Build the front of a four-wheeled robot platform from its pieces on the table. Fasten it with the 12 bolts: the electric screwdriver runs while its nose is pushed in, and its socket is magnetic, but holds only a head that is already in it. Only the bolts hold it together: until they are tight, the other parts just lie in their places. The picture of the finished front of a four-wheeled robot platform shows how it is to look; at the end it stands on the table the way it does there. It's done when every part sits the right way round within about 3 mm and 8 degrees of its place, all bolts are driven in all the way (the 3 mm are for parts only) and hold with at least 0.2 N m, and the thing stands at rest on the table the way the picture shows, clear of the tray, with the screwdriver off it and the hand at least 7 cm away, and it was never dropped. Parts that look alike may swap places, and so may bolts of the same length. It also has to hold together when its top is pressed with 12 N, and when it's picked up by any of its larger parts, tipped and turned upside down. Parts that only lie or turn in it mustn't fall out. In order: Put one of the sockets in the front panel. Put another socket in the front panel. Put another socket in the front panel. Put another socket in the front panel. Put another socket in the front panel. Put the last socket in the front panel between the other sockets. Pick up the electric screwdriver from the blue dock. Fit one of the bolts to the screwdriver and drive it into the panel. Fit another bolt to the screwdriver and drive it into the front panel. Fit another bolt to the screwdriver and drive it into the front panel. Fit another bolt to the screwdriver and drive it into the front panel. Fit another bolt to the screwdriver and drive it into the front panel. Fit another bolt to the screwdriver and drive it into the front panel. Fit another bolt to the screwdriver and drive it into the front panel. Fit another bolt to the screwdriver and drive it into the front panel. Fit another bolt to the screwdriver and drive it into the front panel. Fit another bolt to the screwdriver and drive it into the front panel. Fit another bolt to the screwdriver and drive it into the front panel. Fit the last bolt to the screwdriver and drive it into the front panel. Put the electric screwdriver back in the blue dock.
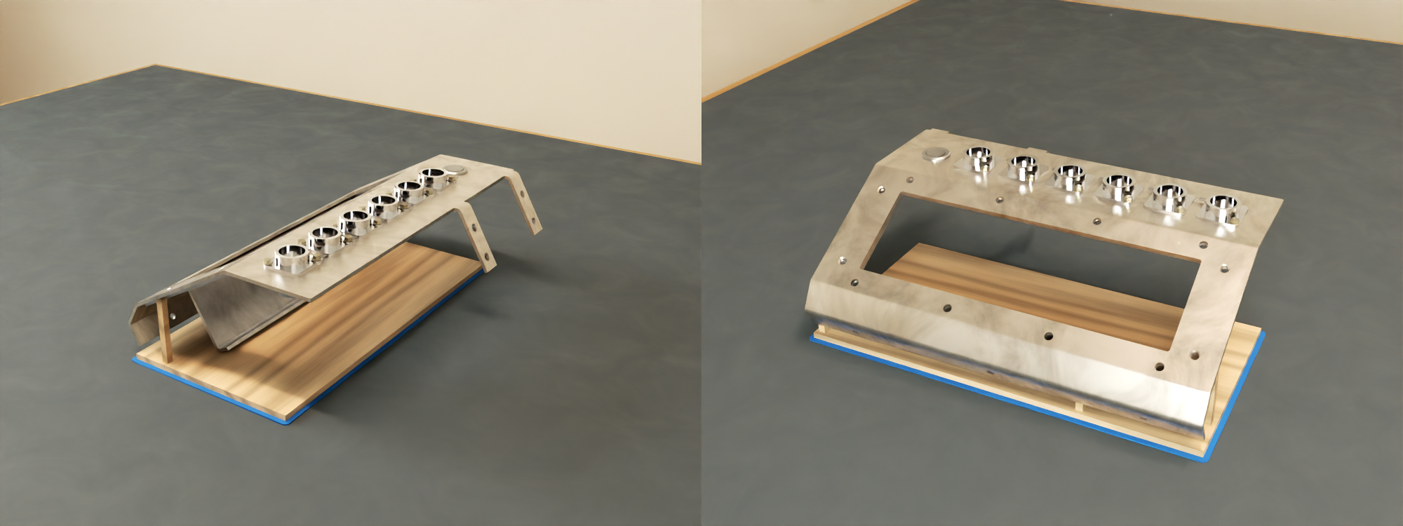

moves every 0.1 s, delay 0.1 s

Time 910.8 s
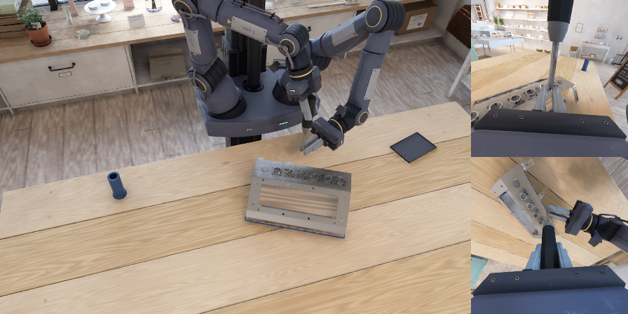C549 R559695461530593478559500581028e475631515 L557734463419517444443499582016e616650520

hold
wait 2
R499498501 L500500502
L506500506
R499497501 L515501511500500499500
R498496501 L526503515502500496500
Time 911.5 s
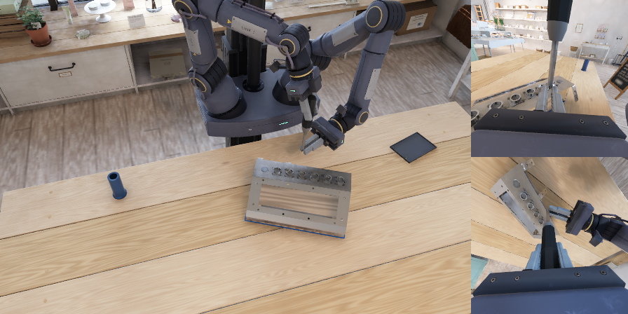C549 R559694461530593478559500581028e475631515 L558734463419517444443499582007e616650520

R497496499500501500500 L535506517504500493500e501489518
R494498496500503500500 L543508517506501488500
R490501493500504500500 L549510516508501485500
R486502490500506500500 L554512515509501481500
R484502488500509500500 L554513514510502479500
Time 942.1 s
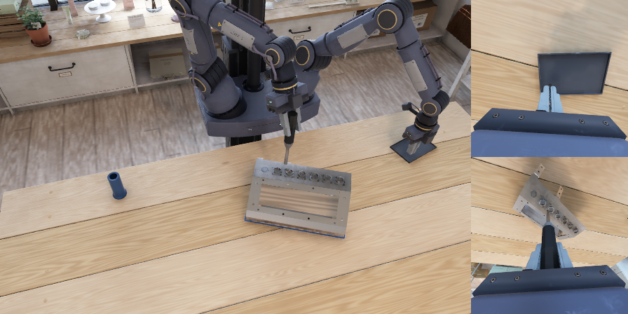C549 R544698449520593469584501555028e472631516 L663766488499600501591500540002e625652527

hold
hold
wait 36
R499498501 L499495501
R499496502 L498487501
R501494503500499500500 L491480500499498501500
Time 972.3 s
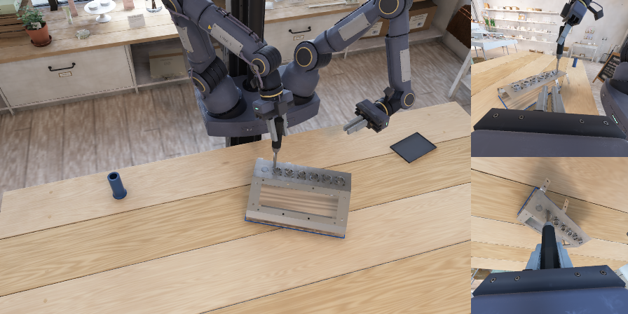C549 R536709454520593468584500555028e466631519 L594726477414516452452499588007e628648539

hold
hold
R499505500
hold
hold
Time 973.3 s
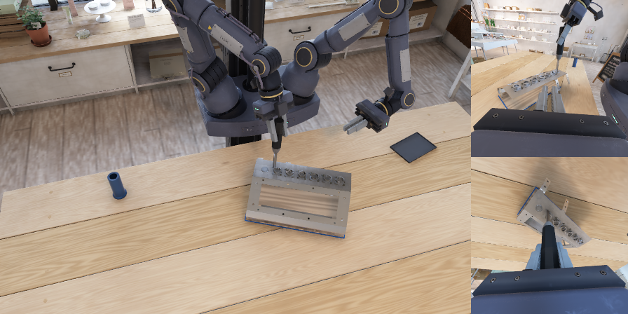C549 R536709454520593469584500555028e466631519 L594726477414516452452499588007e628648539

hold
hold
R498504500
hold
R499504500
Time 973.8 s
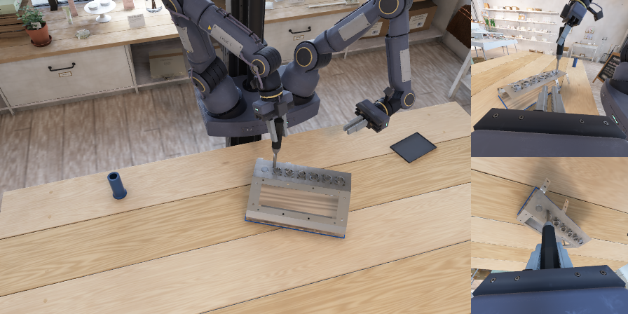C549 R536709454520593469584500555028e466631519 L594726477414516452452499588007e628648539

hold
R499504501
R499504501
hold
R499504500
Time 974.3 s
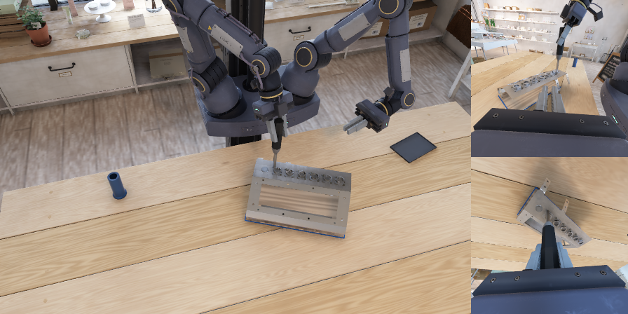C549 R536710454520593468584500555028e466631519 L594726477414516452452499588007e628648539

hold
hold
R499504501
hold
hold
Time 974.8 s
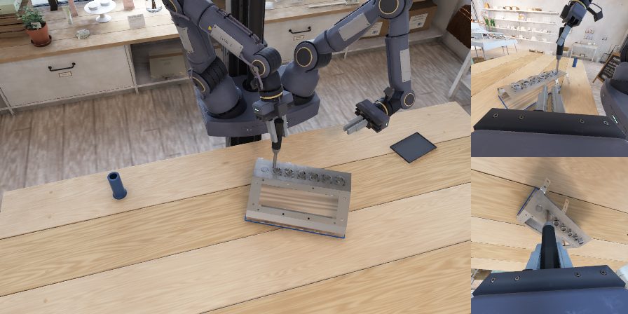C549 R536710454520593469584500555028e466631519 L594726477414516452452499588007e628648539

R499504501
hold
hold
hold
hold
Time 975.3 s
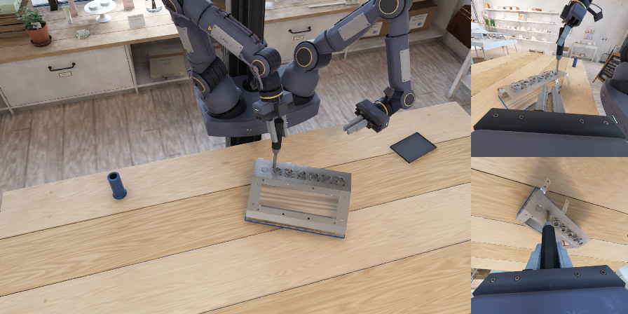C549 R536710454520593468583500555028e466631519 L594726477414516452452499588007e628648539

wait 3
R499503501
R499499501
R499495501
R499491501
R500486501
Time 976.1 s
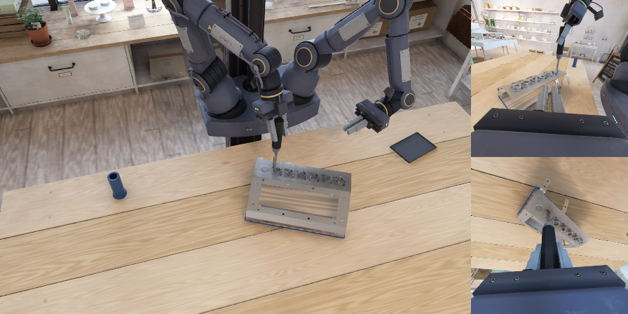C549 R536709454520593468584500555028e466631519 L594726477414516452452499588007e628648539

R503480502
R506480503
R507482503
R507486503
R505490503
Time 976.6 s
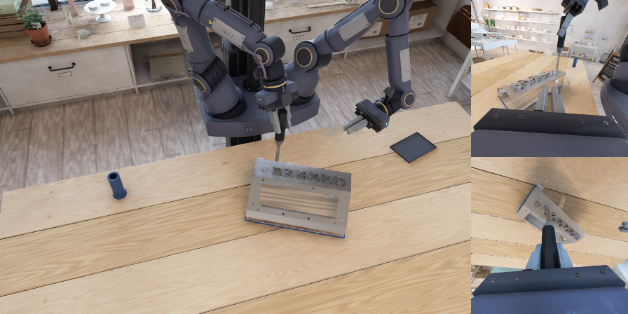C549 R538701454520593468584500555028e466630520 L594726477414516452452499588007e628648539

R503494502
hold
hold
hold
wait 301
R497497501
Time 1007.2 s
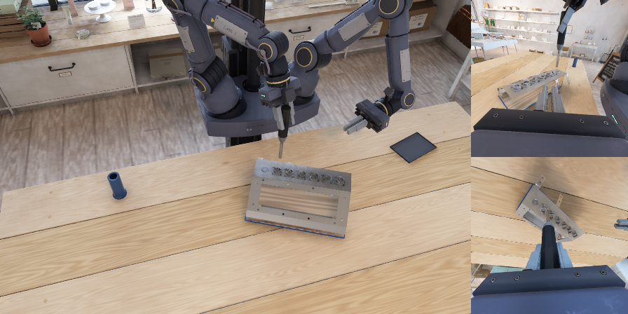C549 R540698455520593468584500555028e466630520 L594726477414516452452499588007e628648539

R492495501
R484495501
R474497500
R464498500
R455499500500499500500
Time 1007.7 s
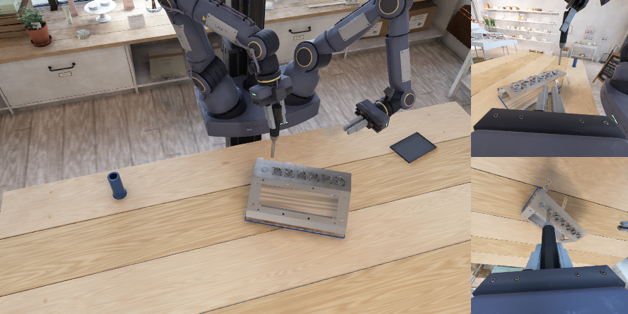C549 R532697455521593468584500555028e462631523 L594726477414516452452499588007e628648539

R449500499
R447501498500499500500
R446502498
R446501498500499501500
R446499497
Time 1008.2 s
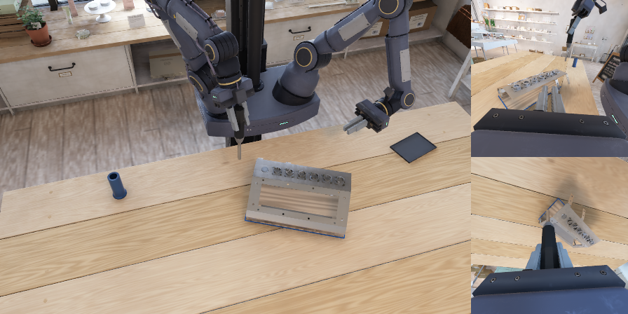C549 R504698454521593469583500556028e449633536 L594726477414516452452499588007e628648539

R447499497500499500500
R447500498500499500500
R448500499500499500500
R448500498500499500500
R448500498500499500500
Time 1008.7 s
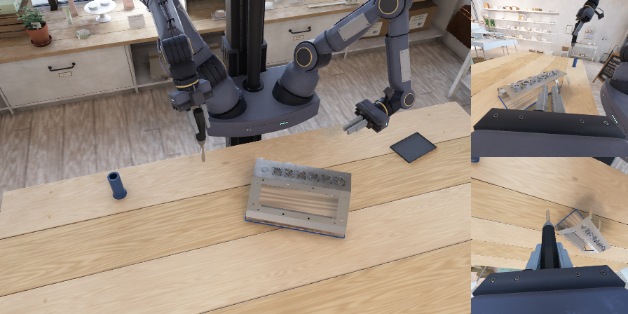C549 R476698453522592469581500558028e444636546 L594726477414516452452499588007e628648539

R449501499500499501500
R447501498500499501500
R447502498e501499495
R447503498500499500500
R449502499
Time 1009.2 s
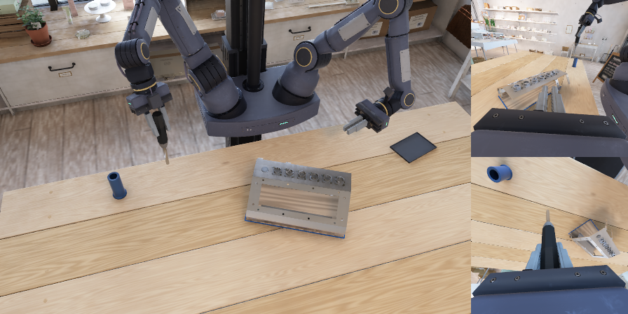C549 R448700452523593470580499560028e444635547 L594726477414516452452499588007e628648539

R448501499500499501500
R449501499500499501500
R450501499
R453502499499499501500
R457505499
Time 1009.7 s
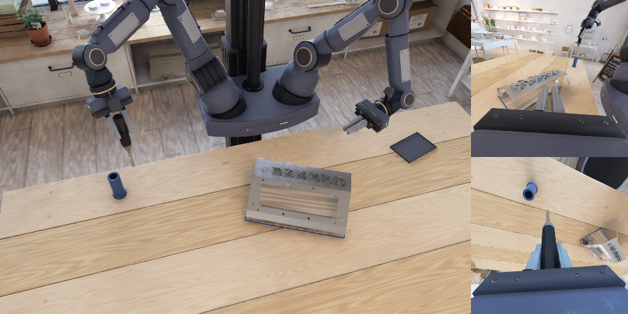C549 R421701452524592470579500561028e451632534 L594726477414516452452499588007e628648539

R464508499
R472510499
R482511500500499500500
R492511501
R499508501
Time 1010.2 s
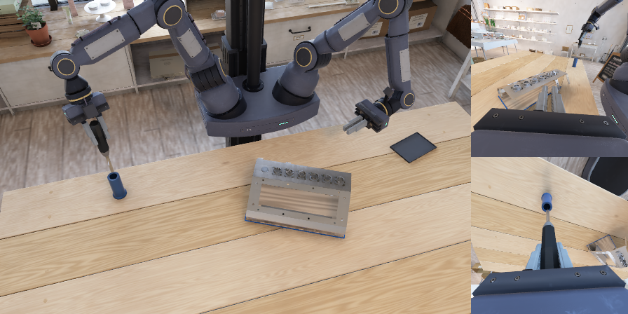C549 R405707451524592470578500563028e455635512 L594726477414516452452499588007e628648539

R501503501
hold
hold
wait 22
R500502502
R499510502
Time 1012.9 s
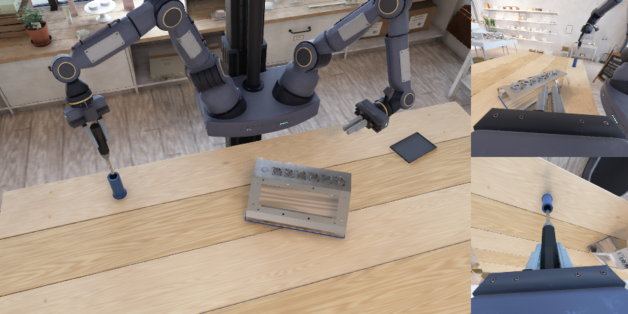C549 R405709451524592470578500562028e455636510 L594726477414516452452499588007e628648539

R499518502
R499523502
R500526502
R499526501
R499525500e500507485
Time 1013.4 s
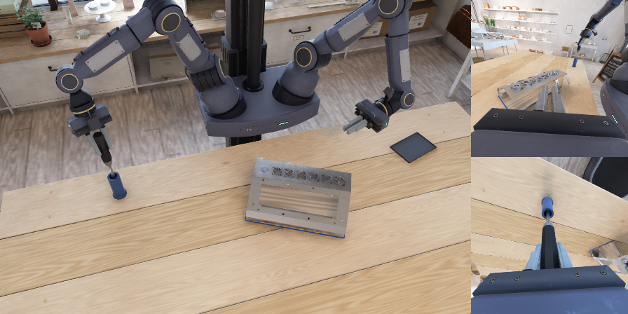C549 R405719451524592470578500562028e454638507 L594726477414516452452499588007e628648539

R499524501
R500520502501500501500
R499515502
R500508501
R500503501
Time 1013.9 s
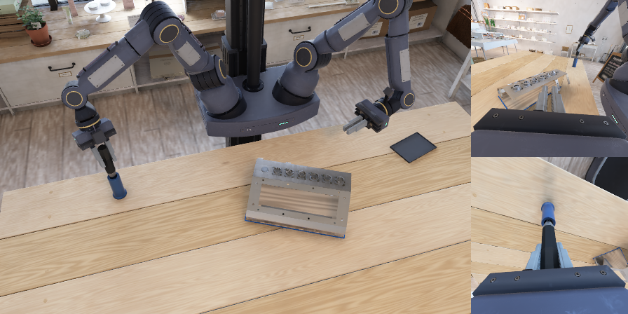C549 R405732451523593471578500562028e453641500 L594726477414516452452499588007e628648539

hold
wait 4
R500499501
R500501501
R500503501
R500502502
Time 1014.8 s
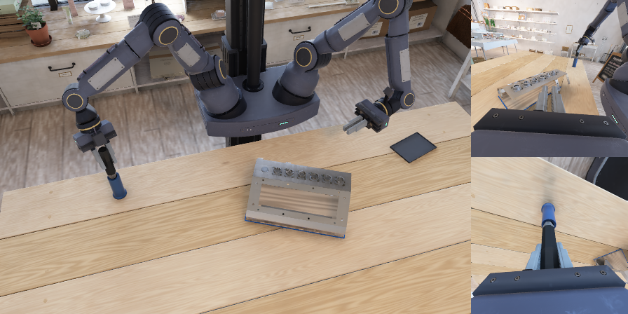C549 R405733451523593471578500563028e453642499 L594726477414516452452499588007e628648539

R500502502
hold
R499501501
R499501501
hold
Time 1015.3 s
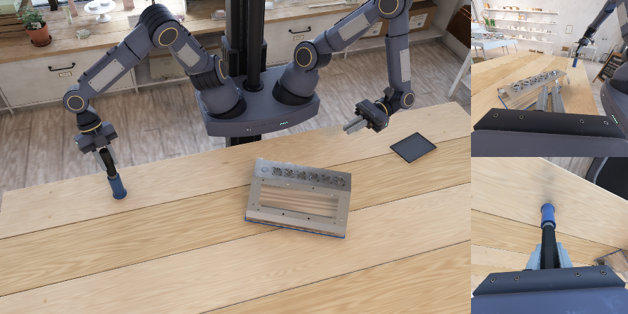C549 R405735451523593471578500562028e453642499 L594726477414516452452499588007e628648539

R499498501
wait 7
R499499502500500501518
hold
hold
hold
hold
R500499500500500500500
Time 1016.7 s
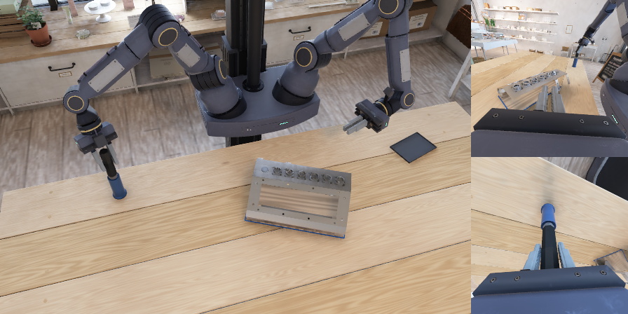C549 R405735451523593471578500562040e452642499 L594726477414516452452499588007e628648539

hold
hold
hold
hold
R500496501
R500489501
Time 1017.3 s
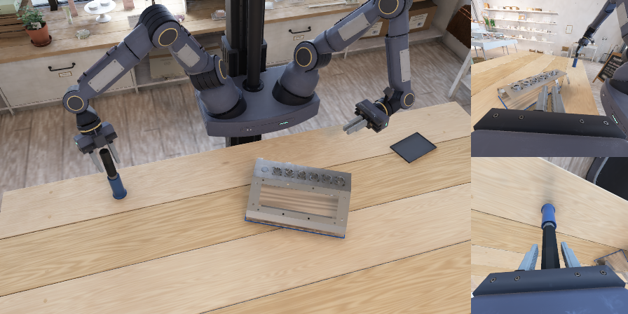C549 R405735451523593471578500562046e452642499 L594726477414516452452499588007e628648539

R500479501
R500469500
R499465499
R500464500
R500469502
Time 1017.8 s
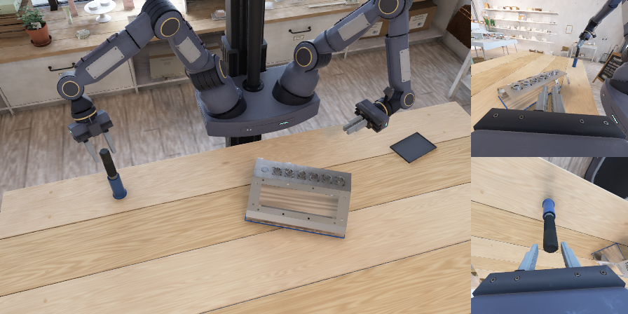C549 R404721451523593471578500562046e454639504 L594726477414516452452499588007e628648539

R500474503
R500479503
R500484501
R500490501
R500496501
